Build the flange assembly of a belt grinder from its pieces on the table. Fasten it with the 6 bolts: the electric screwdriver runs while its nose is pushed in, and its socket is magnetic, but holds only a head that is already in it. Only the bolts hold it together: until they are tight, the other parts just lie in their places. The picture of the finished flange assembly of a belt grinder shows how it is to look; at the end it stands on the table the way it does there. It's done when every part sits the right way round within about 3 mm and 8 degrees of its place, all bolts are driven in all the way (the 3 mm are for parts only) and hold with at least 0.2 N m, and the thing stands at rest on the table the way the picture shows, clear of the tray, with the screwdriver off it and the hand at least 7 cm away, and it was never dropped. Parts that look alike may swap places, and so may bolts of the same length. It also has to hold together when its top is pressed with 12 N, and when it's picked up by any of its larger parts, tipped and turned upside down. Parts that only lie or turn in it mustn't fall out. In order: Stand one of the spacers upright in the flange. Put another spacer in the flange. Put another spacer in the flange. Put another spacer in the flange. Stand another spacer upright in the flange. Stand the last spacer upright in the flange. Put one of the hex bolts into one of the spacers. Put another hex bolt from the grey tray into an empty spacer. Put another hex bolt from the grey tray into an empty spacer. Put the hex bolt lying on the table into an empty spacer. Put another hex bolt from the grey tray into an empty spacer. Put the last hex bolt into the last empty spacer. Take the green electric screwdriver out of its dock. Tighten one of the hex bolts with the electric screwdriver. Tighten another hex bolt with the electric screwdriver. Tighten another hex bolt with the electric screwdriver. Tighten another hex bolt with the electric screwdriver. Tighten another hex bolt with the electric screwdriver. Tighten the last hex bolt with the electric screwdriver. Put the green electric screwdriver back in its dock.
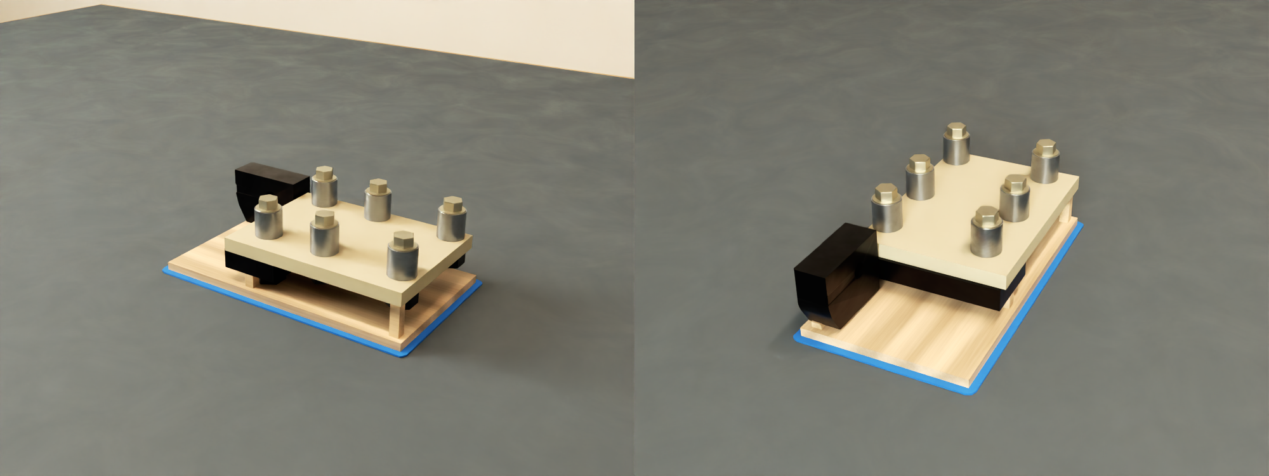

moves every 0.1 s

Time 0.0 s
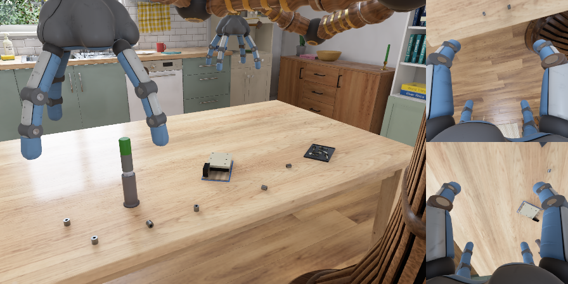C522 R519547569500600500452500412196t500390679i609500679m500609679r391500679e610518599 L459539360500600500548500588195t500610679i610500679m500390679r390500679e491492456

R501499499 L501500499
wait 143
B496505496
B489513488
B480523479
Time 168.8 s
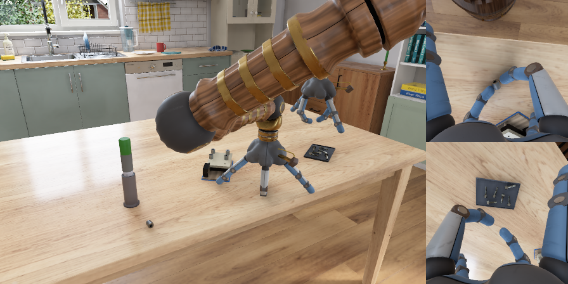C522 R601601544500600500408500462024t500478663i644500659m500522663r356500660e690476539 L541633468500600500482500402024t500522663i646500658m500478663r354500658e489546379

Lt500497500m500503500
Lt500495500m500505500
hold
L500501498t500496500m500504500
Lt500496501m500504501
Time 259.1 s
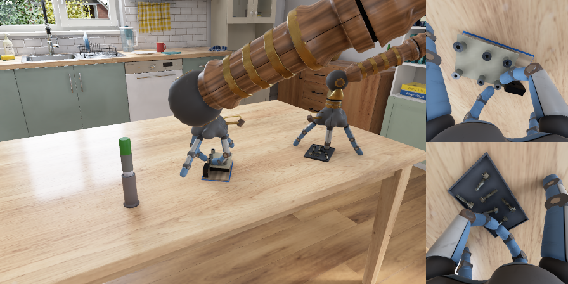C522 R618630547500600500536500593000t500491662i625500673m500509662r373500673e709510529 L497624500500600500582500443024t500521663i646500657m500478663r355500658e493539396

R500485500r497500498e498490504
R500483499
R500483498i496500502
R501485498r501500500
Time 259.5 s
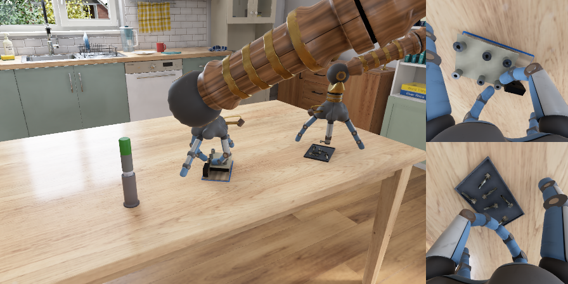C522 R618623547500600500536500593000t500491662i619500676m500509662r371500671e710506529 L497624500500600500582500443024t500521663i646500657m500478663r355500658e493540396

R500489499r502500501
R500493499r503500502
R500496499i499500500r505500503
Rr504500502
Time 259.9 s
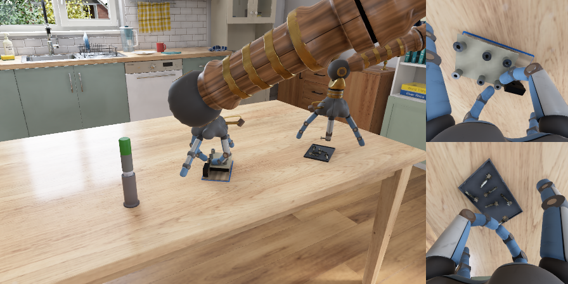C522 R618620547500600500536500593000t500491662i616500677m500509662r374500672e711504529 L497624500500600500582500443024t500521663i646500657m500478663r355500658e493540396

Rr502500501
Rr502500501
Rr503500501
Rr503500501
Rr502500501
Rr504500501
Rr504500502
hold
Rr502500501
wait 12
Rm501494496
hold
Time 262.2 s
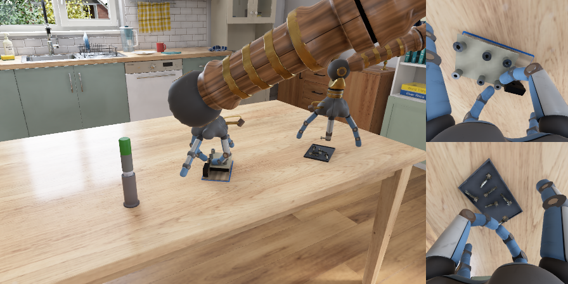C522 R618620547500600500536500593000t500491662i615500677m500509662r384500677e711504529 L497624500500600500582500443024t500521663i646500657m500478663r355500658e493540396

hold
hold
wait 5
Rm500494496
hold
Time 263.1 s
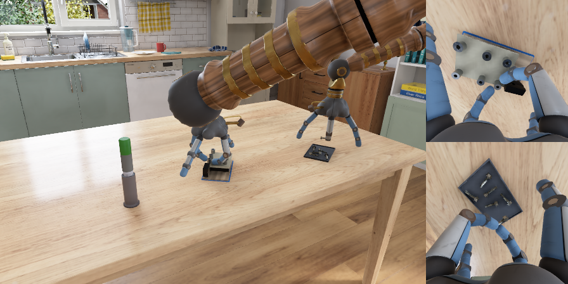C522 R618620547500600500536500593000t500491662i615500677m500509662r384500677e711504529 L497624500500600500582500443024t500521663i646500657m500478663r355500658e493540396

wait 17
R499498499 L500498499
R495496498501497502500 L500492499
R490492497502494505500 L500484499t500499499
R483488496503491508500e503497499 L502477500500503500500m500501500
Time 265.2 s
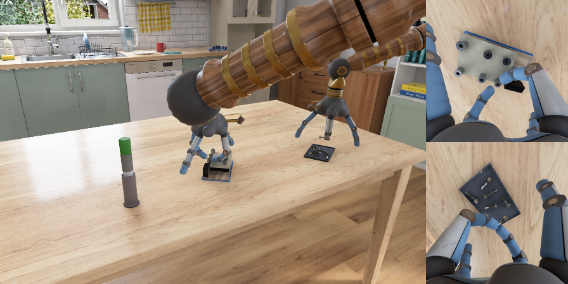C522 R616619547497600501532500595000t500491662i615500677m500509662r384500677e712504529 L497620500500600500582500443023t500521663i646500657m500478663r355500658e492539395

R477484495503487511500 L505472503500507500500
R472481495503484514500 L509469507500513500500
R468479494503482516500 L513466510500519500500e498478516
R467478495502482516500 L513464512499522500500
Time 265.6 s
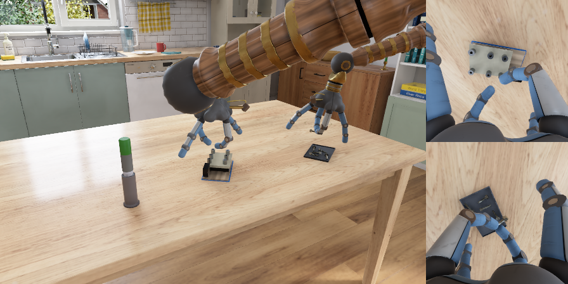C522 R604611545477597502509500600000t500491662i615500677m500509662r384500677e715503527 L501607503499600500570501428022t500521662i646500657m500479663r355500658e490532399

R466478495500481517500 L512463514500522500500
R466479494498481517500 L513464513500523499500
R466479495498482517500 L513464512500523499500e501475519
R465479496497483518500 L513464512500523500500
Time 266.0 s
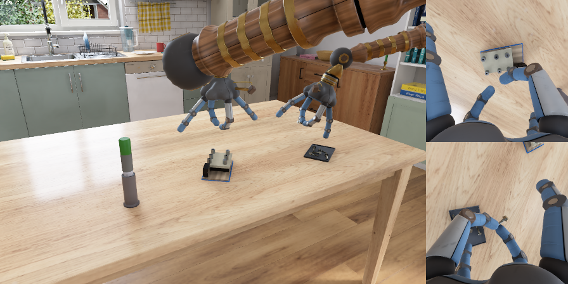C522 R588602543455589491481500598000t500491662i615500677m500509662r384500677e716506526 L506592509500600500541500409022t500521662i646500657m500479663r355500658e489522405

R464480496495483519500 L512463512500523500500
R463483497493484519500 L512463512500522500500
R463484498492485520500 L513463514500521500500
R463485498491487521500 L516468517499519500500e511476524
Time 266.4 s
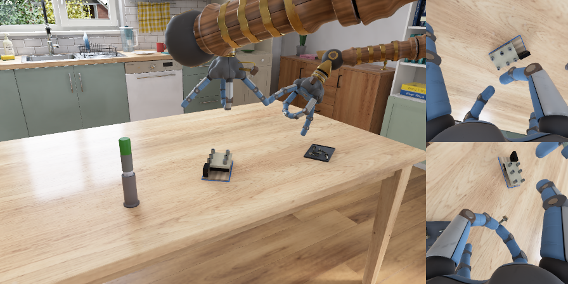C522 R571594541437572470458500591000t500491662i615500677m500509662r384500677e711522524 L512576515500600500508500400022t500521662i646500657m500479663r355500658e491512413

R463487499489488521500e465550494 L519475520500515500500
R463489500487489521500 L523484522500509500500
R462489500486490521500 L525492523500504500500
R461491498486490521500 L524498522
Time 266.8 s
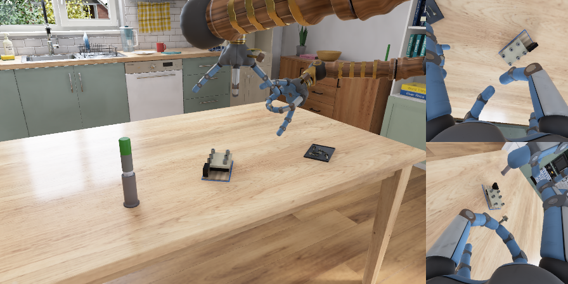C522 R555587541426543448442501582000t500491662i615500677m500509662r384500677e694542521 L522569526500600500492500400022t500521662i646500657m500479663r355500658e498505424

R462492497485490520500e434528498 L522499520
R465493497485491518500 L516499515
R469493497486493516500 L511499510
R471494491490495511500 L506499504
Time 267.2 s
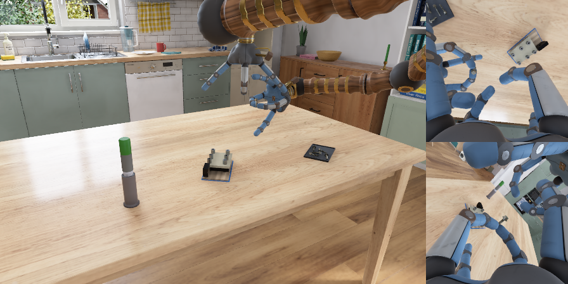C522 R542583541427513433432500574000t500491662i615500677m500509662r384500677e667551520 L528569533500600499492499400022t500521662i646500657m500479663r355500658e506504431

R473496484494497507500e460509493
R479497482497499503500
R486498484
R493498491500500500500
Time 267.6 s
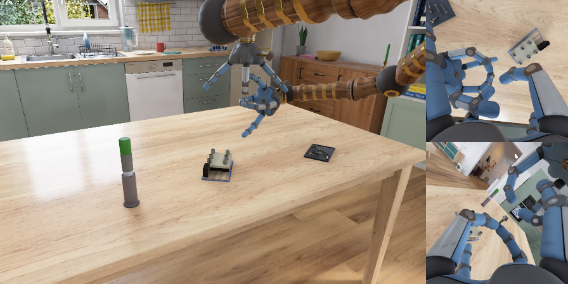C522 R531582535429500429429500571000t500491662i615500677m500509662r384500677e657554518 L529569534499600500492500400022t500521662i646500657m500479663r355500658e507504431

hold
hold
hold
hold
hold
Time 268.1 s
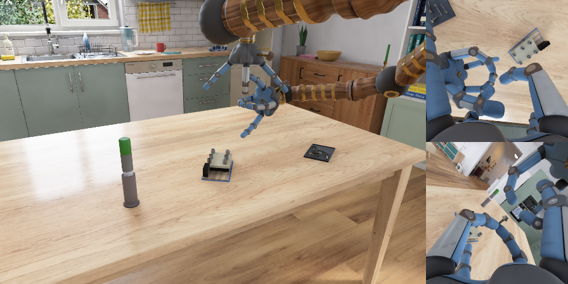C522 R530582534429500429429500571000t500491662i615500677m500509662r384500677e657554517 L529569534499600500492500400022t500521662i646500657m500479663r355500658e507504431

hold
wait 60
L501502499
L502506499500500499500
L503510500e506503504
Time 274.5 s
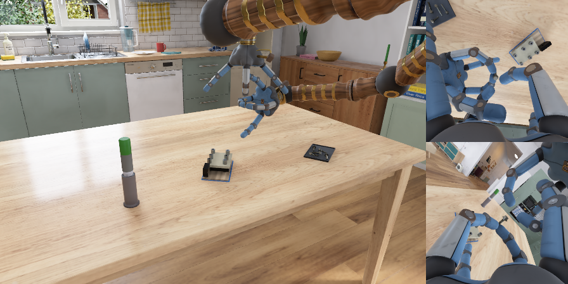C522 R530582534429500429429500571000t500491662i615500677m500509662r384500677e657554517 L530571534500600500492500400022t500521662i646500657m500479663r355500658e507505432

L503513500
L503512499
L502510498
L501506498
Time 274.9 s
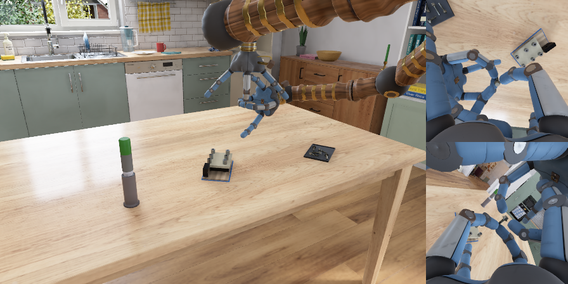C522 R530582534429500429429500571000t500491662i615500677m500509662r384500677e657554517 L531576534500600500492500400022t500521662i646500657m500479663r355500658e508507432

hold
hold
Lt500497500m500503500
Lt500496500m500505500
Lt500496500
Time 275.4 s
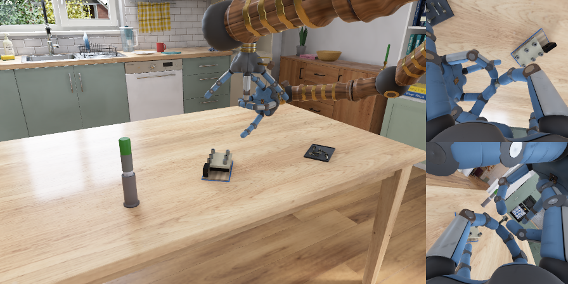C522 R530582534429500429429500571000t500491662i615500677m500509662r384500677e657555517 L531576534500600500492500400016t500518662i646500657m500482663r355500658e508507432

Lt500496500m500505500
Lt500496500m500505500
Lt500496500m500505500
Lt500496501m500505500
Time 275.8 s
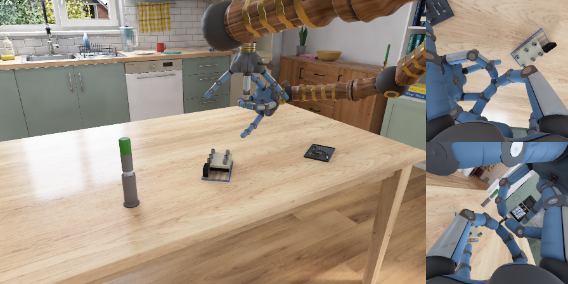C522 R530582534429500429429500571000t500491662i615500677m500509662r384500677e657555517 L531576534500600500492500400008t500514663i646500657m500486664r355500658e508507432

Lt500499499i499500501m500502498
Lt500498497i495500505m500505495r505500504
Li493500506r508500506
Lt500496498i492500506m500506497
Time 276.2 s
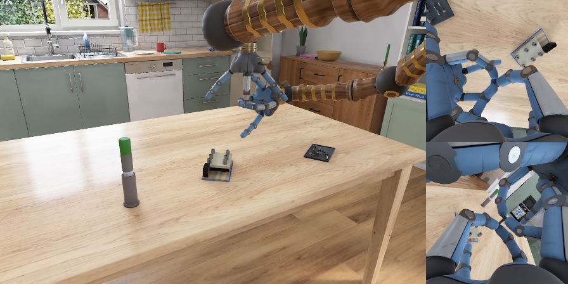C522 R530582534429500429429500571000t500491662i615500677m500509662r384500677e657555517 L531576534500600500492500400006t500513662i641500662m500488662r360500662e508507432

Li493500506m500504498r508500506
Li492500505r506500505
Li493500505r506500504
Li498500501r507500505
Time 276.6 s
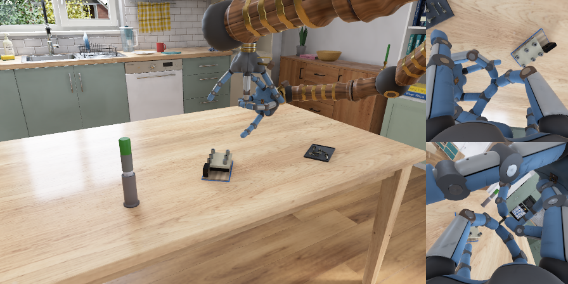C522 R530582534429500429429500571000t500491662i615500677m500509662r384500677e657555517 L531576534500600500492500400005t500512663i629500671m500488662r367500668e508507432

Lr506500504
hold
hold
Lr501500501
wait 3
Lr500500499
hold
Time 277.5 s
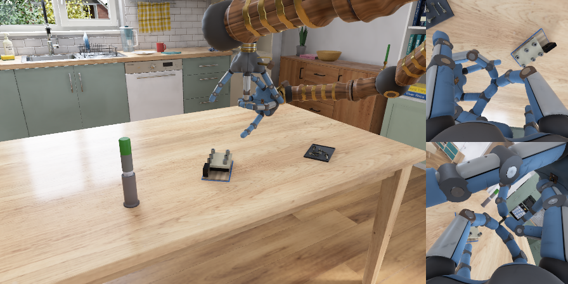C522 R530582534429500429429500571000t500491662i615500677m500509662r384500677e657554517 L531576534500600500492500400005t500512663i629500671m500488662r373500672e508507432

Lm500504498
Lr500499500
Rm501494496
Lt500497497r500500501
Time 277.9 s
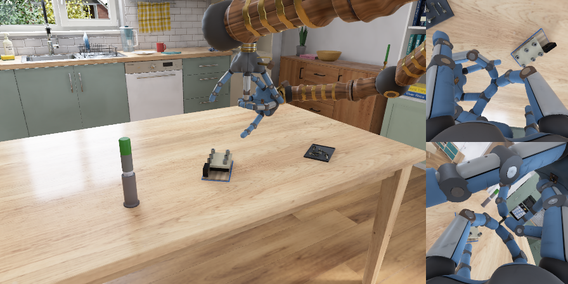C522 R530582534429500429429500571000t500491662i615500677m500509662r384500677e657555517 L531576534500600500492500400005t500512663i629500671m500488663r373500671e508507432

hold
Lt500496497i506500496m500505497r501500501
Li505500497r502500501
Lt500498498m500504497
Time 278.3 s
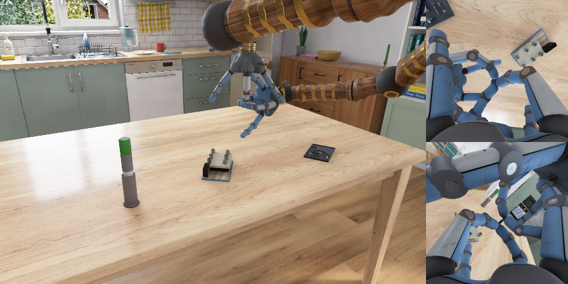C522 R530582534429500429429500571000t500491662i615500677m500509662r384500677e657555517 L531576534500600500492500400002t500511662i633500668m500489662r374500672e508507432

Lt500498499i501500499r502500501
Lr502500501
Li499500501r503500501
Li497500502
hold
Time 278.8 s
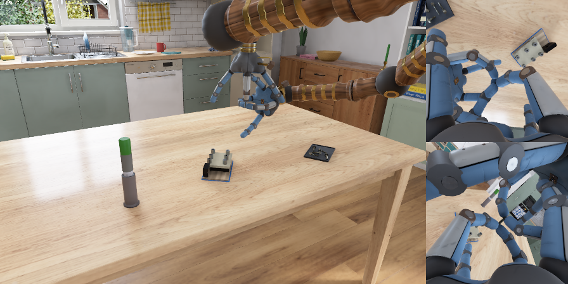C522 R530582534429500429429500571000t500491662i615500677m500509662r384500677e657555517 L531576534500600500492500400002t500511662i632500669m500490661r377500673e508507432

Li499500500
Li499500500
Li498500501
Li495500503m500504498
Li495500503
hold
Lt500497498i497500501
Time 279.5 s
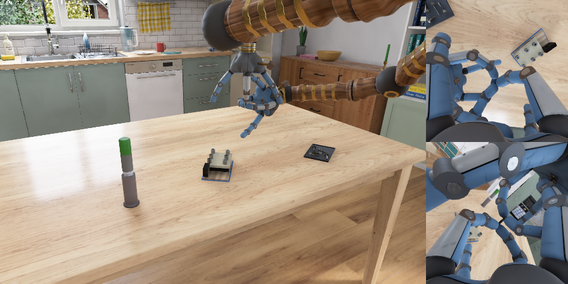C522 R530582534429500429429500571000t500491662i615500677m500509662r384500677e657555517 L531576534500600500492500400002t500511662i624500673m500490662r377500673e508507432

hold
Li498500501
Lt500498498m500503498
Lt500499500i501500500m500501500
Lt500501500m500499500
Lt500502500m500498500
Lt500503500m500498500
Lt500503500m500497500
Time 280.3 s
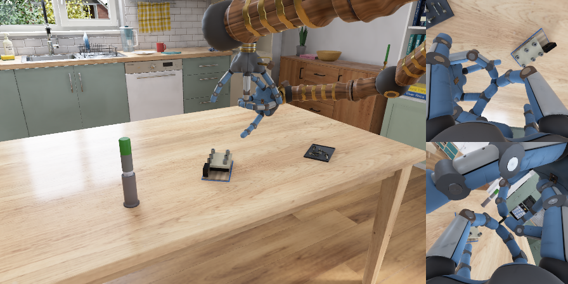C522 R530582534429500429429500571000t500491662i615500677m500509662r384500677e657555517 L531576534500600500492500400005t500513662i624500673m500488662r377500673e508507432

Lt500507500i506500496m500493500r493500496
Li513500491m500492500r487500492
Li516500489r482500488
Lt500502501i514500490m500496501r484500489
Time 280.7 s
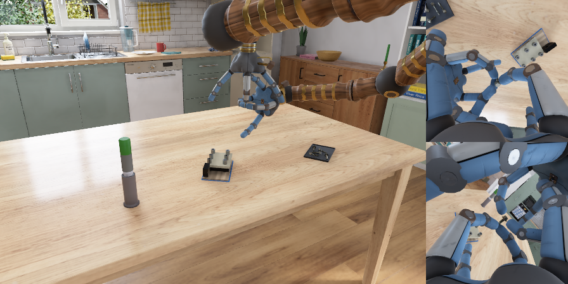C522 R530582534429500429429500571000t500491662i615500677m500509662r384500677e657555517 L531576534500600500492500400019t500519662i635500666m500481662r366500667e508507432

L499499498i510500492
Li506500495r494500495
L498499498t500501500
Lr498500498
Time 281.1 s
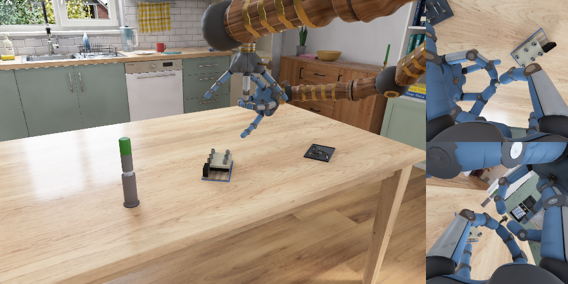C522 R530582534429500429429500571000t500491662i615500677m500509662r384500677e657555517 L530576534500600500492500400021t500520663i645500658m500479663r356500659e508507432

Lt500496500i501500499m500504500
Lt500495500m500505500
Lt500495500
Lt500495500m500505500
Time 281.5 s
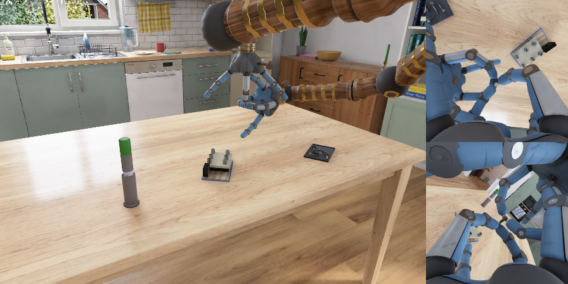C522 R530582534429500429429500571000t500491662i615500677m500509662r384500677e657555517 L530576534500600500492500400013t500516663i646500658m500483663r354500658e508507432

Lt500495500m500505500
Lt500495500m500505500
Lt500499499m500501499
Lt500498497i498500502m500504496r502500502
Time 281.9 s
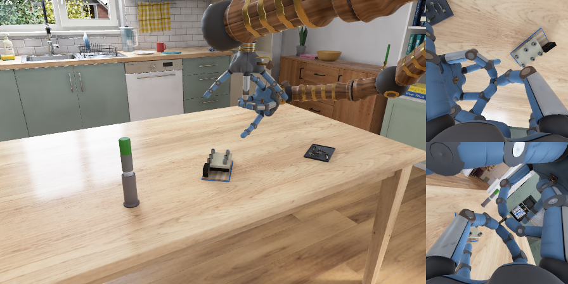C522 R530582534429500429429500571000t500491662i615500677m500509662r384500677e657555517 L530576534500600500492500400007t500513664i646500657m500486664r354500658e508507432

Lt500497496i493500506m500505495r507500506
Lt500496497m500505497
Rm500495496 Li492500506r508500506
Li492500506r508500506
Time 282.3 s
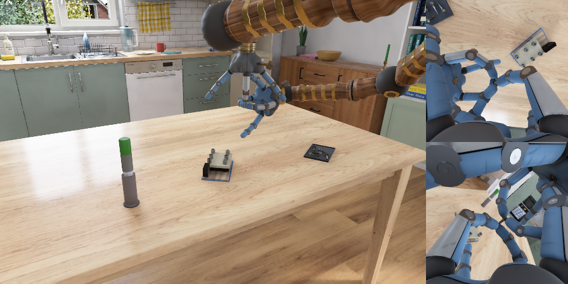C522 R530582534429500429429500571000t500491662i615500677m500509662r384500677e657555517 L530576534500600500492500400006t500512662i640500662m500487662r360500663e508507432

Li492500506r508500506
Li492500505r508500505
Li494500504r506500504
Li495500503
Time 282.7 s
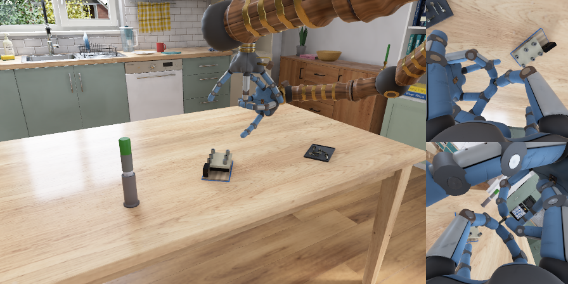C522 R530582534429500429429500571000t500491662i615500677m500509662r384500677e657555517 L530576534500600500492500400005t500512662i629500670m500487662r371500670e508507432

Lr502500501
Lr502500501
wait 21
Lt500498499
hold
hold
Lt500497498
hold
hold
hold
hold
hold
hold
hold
hold
hold
hold
Rm501495496
hold
hold
hold
hold
hold
hold
hold
hold
hold
hold
hold
hold
hold
hold
hold
hold
Rt500503498m500497498
R500500498t500501499m500499499 L500498498
R500502498t500499500m500501500 L500496498
R500505498t500498500m500502500 L500492499
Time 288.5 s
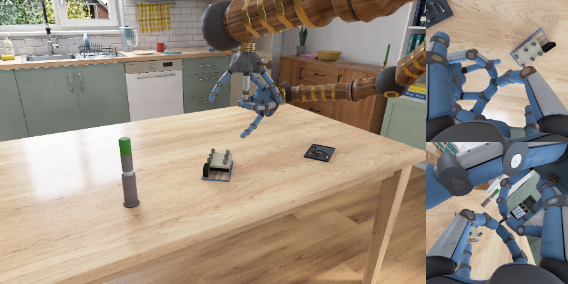C522 R530582534429500429429500571000t500490662i615500677m500509662r384500677e656555517 L530576534500600500492500400005t500512663i627500671m500487663r373500671e508507432

R502506500t500497500m500503500 L500489498
R508504506t500496500i506500497m500505500r494500497 L499486495
R514502512i516500491r483500491 L494485490m500504497
R520500516502499498500t500496500i517500491m500504500r480500489 L485490482e485496488
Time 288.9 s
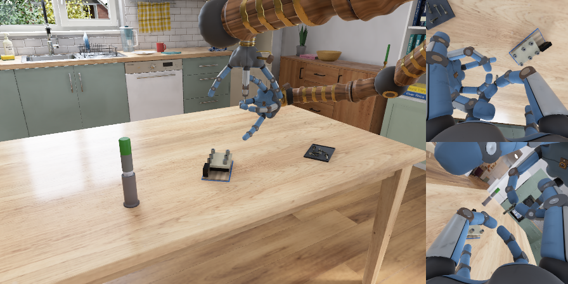C522 R533585537429500429429500571008t500486662i621500674m500513662r379500675e656554517 L529571533500600500492500400003t500511662i627500671m500488662r373500671e506505430

R525500515505495495500i517500490m500503501r481500488 L476498474500501500500
R527500508511490490500i514500491r487500490 L469508468500504500500
R527502499517486486500i513500490r491500492 L467518465500507499500t500498499
R527503494521483485500r493500494e505463525 L470526469499511499500e480515473
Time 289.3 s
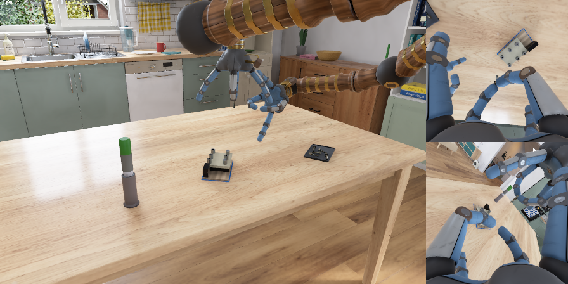C522 R545587541440520423421500561013t500484662i641500662m500516663r359500662e659546524 L517574520500600501486501401003t500511662i627500671m500488662r373500671e494509417

R527504492524481485500r495500496 L474532474499514500500
R527506492525480485500i503500498 L476535476500515500500
R527507491525479487500r499500499 L477536475500515500500
R527508491525478490500 L477536474500515500500e491515479
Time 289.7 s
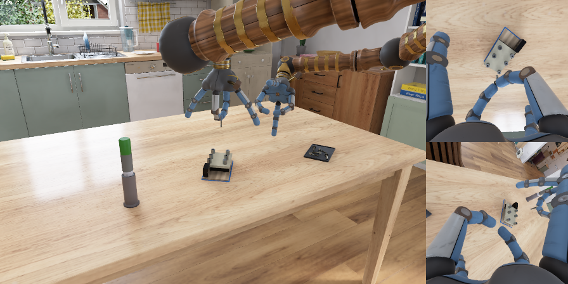C522 R557591539470557424407499537013t500484662i646500657m500516663r354500658e663531532 L506589510501600500464500407003t500511662i627500671m500488662r373500671e487517406

R528510492524477493500 L479534475500514501500
R527512494523475495500i501500499e499473511 L481530479500513500500
R527513495521473497500 L486525483500511500500
R526514497519472499500 L489518487500507500500
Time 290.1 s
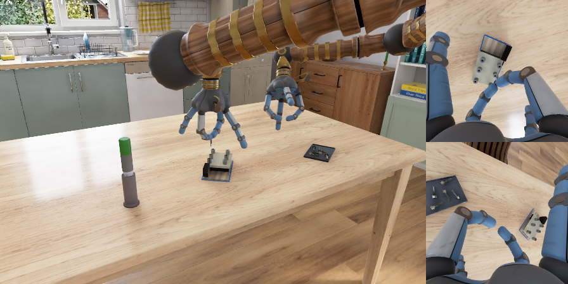C522 R570598537499582443400499501013t500484662i645500659m500516663r354500657e666520537 L498603501500600500446500416003t500511662i627500671m500488662r373500671e484522397

R526516497518472501500e504486504 L493510491500504500500
R526517498516472503500 L497503495
R526517499515471505500
R526517498514471506500e518492500
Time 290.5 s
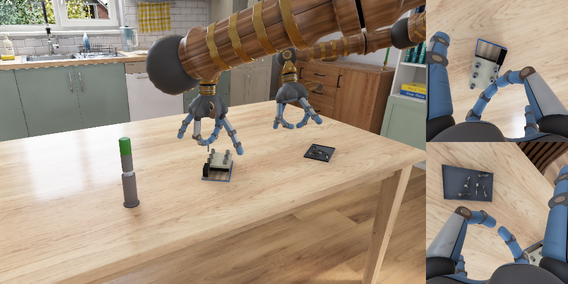C522 R582606538513594468409499459013t500484662i645500659m500516663r354500657e673516538 L496606499501600500443500418003t500511662i627500671m500488662r373500671e484523395

R526517498513471507500
R526517498512472509500
R525517497511473510500 L500500498
R523514498509476510500e534497493
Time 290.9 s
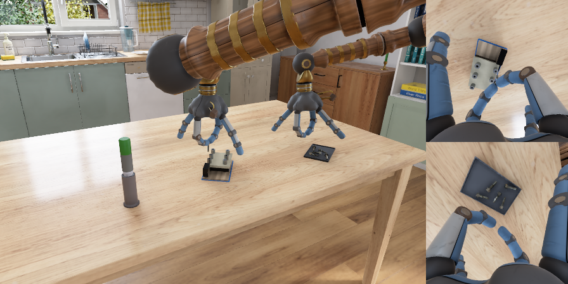C522 R594614538509599491435499424013t500484662i645500659m500516663r354500657e687514536 L496606499501600499443500418003t500511662i627500671m500488662r373500671e484523395

R520511498507480509500
R514507499505486506500
R509504500502492504500
R504501499501496502500
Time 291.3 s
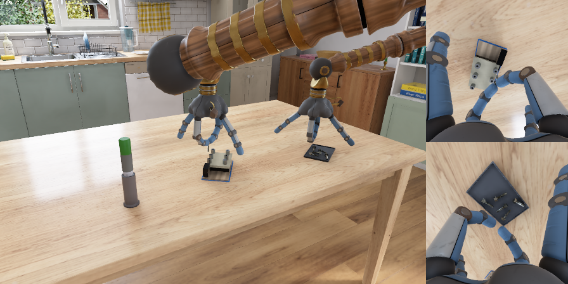C522 R600618539500600499455500411013t500484662i645500659m500516663r354500657e698513533 L496606499500600500443500418003t500511662i627500671m500488662r373500671e484523395

hold
hold
R500499499
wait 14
Lm500503498
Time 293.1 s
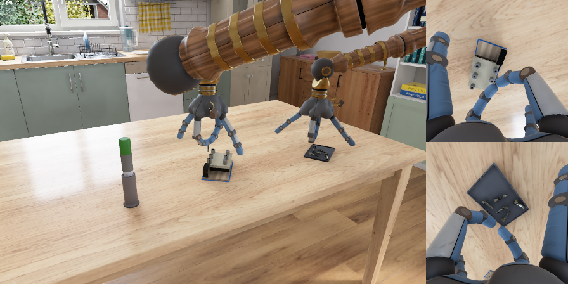C522 R600618539500600500456500410013t500484662i645500659m500516663r354500657e699513532 L496606499500600499443500418003t500511662i627500671m500488662r373500671e484523395

hold
hold
hold
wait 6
Lt500498498
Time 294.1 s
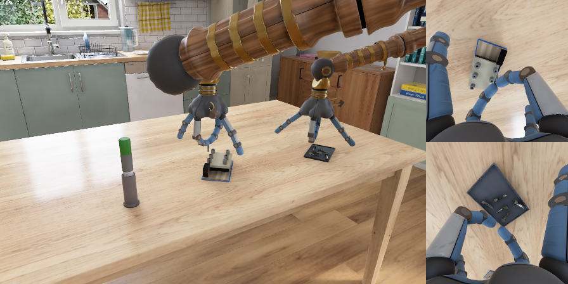C522 R600618539500600500456500410013t500484662i645500659m500516663r354500657e699513532 L496606499500600499443500418003t500510662i627500671m500488662r373500671e484523395

hold
hold
hold
Lt500498499
hold
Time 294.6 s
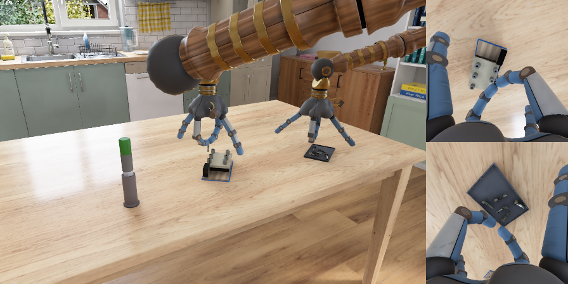C522 R600618539500600500456500410013t500484662i645500659m500516663r354500657e699513532 L496606499500600499443500418002t500510662i627500671m500488662r373500671e484523395

hold
hold
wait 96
L500500499501501500500
R500499499 L502505499
